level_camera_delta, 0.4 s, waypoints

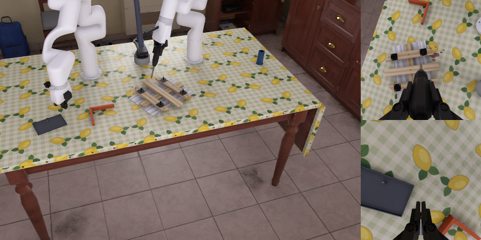R -560 1118 1410, -9 97 22, 55 -14 83, 2. L -95 951 1682, -25 93 -29, -57 10 82, 31. Camera 1961, 2 65 76, 100 -3 0

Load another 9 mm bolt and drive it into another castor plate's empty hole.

R588486520507462466498 L446457370507503503469
